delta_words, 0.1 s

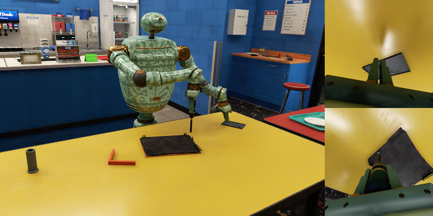R 186 461 1443, 1 100 0, -32 0 -95, 36. L 459 609 1695, 33 94 9, -25 -1 97, 5. Base. Camera 661, 1 30 95, 100 -3 0

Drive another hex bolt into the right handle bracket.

R up 1 close 36 L right 51 down 9 away 7 ccw 5 tipright 1 open 2 B500500500
